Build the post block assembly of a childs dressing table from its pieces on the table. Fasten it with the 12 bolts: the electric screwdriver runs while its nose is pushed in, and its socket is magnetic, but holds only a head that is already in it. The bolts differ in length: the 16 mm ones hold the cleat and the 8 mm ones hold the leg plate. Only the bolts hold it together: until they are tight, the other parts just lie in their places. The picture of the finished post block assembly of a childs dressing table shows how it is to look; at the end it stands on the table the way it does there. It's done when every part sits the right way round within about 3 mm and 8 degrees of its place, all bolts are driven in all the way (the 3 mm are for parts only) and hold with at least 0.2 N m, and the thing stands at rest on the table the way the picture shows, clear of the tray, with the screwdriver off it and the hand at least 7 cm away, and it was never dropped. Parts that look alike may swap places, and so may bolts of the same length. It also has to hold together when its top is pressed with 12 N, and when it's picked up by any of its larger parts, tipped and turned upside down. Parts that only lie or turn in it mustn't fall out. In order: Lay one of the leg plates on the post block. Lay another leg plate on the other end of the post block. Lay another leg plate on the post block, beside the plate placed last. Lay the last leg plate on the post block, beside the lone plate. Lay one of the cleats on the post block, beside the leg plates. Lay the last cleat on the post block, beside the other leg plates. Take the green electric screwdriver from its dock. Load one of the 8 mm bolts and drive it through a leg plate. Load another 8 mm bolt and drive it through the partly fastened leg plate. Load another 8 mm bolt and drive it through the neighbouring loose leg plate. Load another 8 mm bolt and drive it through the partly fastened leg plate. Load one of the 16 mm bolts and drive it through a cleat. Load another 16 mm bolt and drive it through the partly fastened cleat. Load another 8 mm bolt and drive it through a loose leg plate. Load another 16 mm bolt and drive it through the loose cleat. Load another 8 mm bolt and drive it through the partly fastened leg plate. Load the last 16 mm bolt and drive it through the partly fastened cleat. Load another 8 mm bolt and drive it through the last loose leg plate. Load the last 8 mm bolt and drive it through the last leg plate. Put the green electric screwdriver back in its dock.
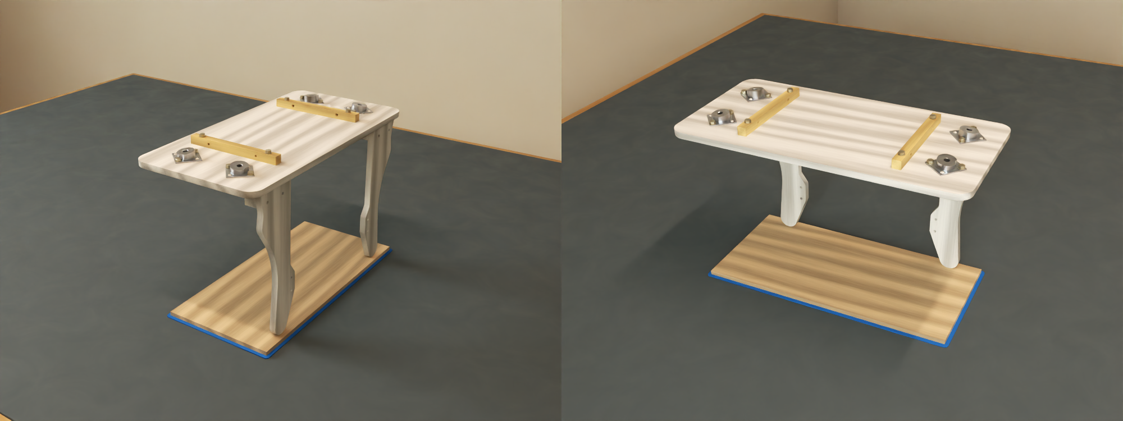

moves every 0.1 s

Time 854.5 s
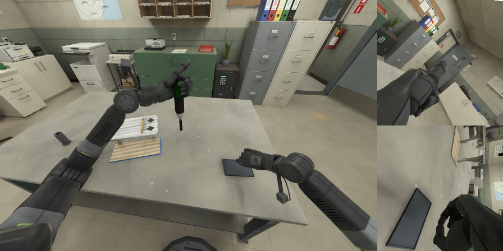C541 R571628333528578556406510533000t518541606i519554607m507544569r490541562l479540556e620603238 L510540346596503473473513405000t565405580i522466566m505464573r489467572l471456576e407592298 E507538

R489494497514522488500 L559499484501503501500
R491494498514522488500 L559498484500503501500
R492494498514522488500 L558498485500502501500
R491495497514522488500 L556499486500502501500
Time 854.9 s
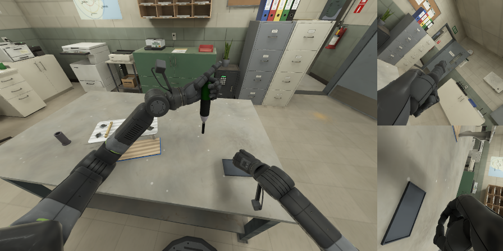C541 R568625331556561556422514561000t518541606i519553607m507544569r490541562l479540556e608615237 L534540340595503469469513406000t565405580i522466566m505464573r489467572l471456576e423592305 E507538

R490495497514522488500 L548499488500502501500
R491495498514522487500 L536498491m500499494e530498507
R491496499513522487500 L519498494501501501500
R490496499513522487500
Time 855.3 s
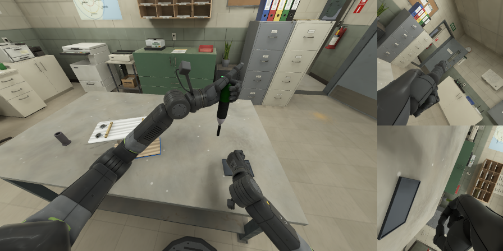C541 R565623330579541546446511583000t518541606i519553607m507544569r490541562l479540556e590626238 L546540337594503467467513407000t565405580i522466566m505464572r489467572l471457576e435592308 E507538

R490496499513521488500 Lr500499495
R491496499512519488500
R494496500509514491500 L499498499
R496497500506510494500 Li500499496
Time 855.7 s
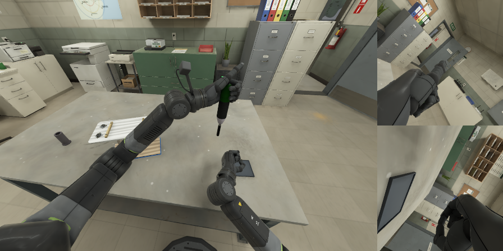C541 R562622329592524531467504594000t518541606i519553607m507544569r490541562l479540556e576630240 L546540337594503467467513407000t565405580i522466566m505464572r489467571l471457576e436592308 E507538

hold
R499499499502502498500
hold
hold
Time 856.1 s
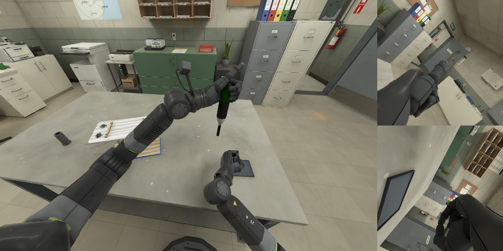C541 R562622329594521528470503595000t518541606i519553607m507544569r490541562l479540556e574631241 L546540337594503467467513407000t565405580i522466566m505464572r489467571l471457576e436592308 E507538

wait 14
L502499498
L507500495500502501500
L516502490500504501500
L527505484501507501500
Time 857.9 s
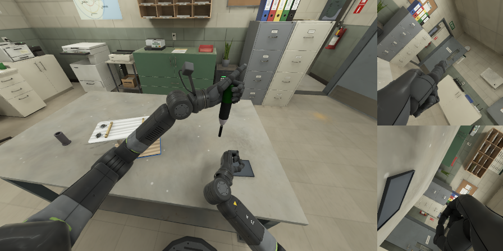C541 R562621329594521528470503595000t518541606i519553607m507544569r490541562l479540556e574631241 L549541336594503465465513407000t565405580i522466566m505464572r489467571l471457576e438592309 E507538

L535509480501509502500l500501498
L538512478501510502500
L536516479500508501500
L531520482500505501500
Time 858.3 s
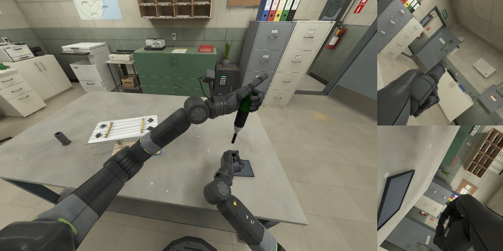C541 R562622329593521528470503595000t518541606i519553607m507544569r490541562l479540556e574631241 L563546328588504453453513413000t565405580i522466566m505464572r489467571l472457575e447592309 E507538

L525523484
L519523487501501501500
L515523490
L509521494
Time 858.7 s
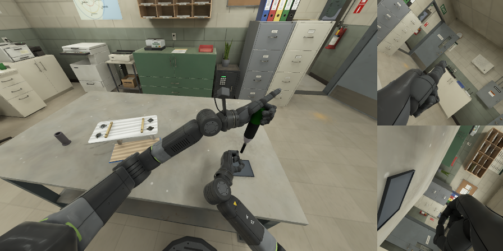C541 R562622329593521528470503595000t518541606i519553607m507544569r490541562l479540556e574631241 L571556323587505451451513414000t565405580i522467566m505464572r489467571l472457575e453597306 E507538

L504518496e499507495
L501512498
L499506498
hold
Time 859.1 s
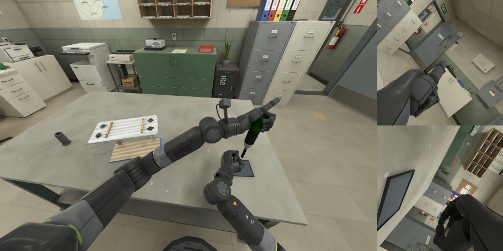C541 R562622329593521528470503595000t518541606i519553607m507544569r490541562l479540556e574631241 L573562322587505451451513414000t565405580i522467566m505464572r489467571l472457575e453600304 E507538

hold
L499498499
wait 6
Rt501501499
hold
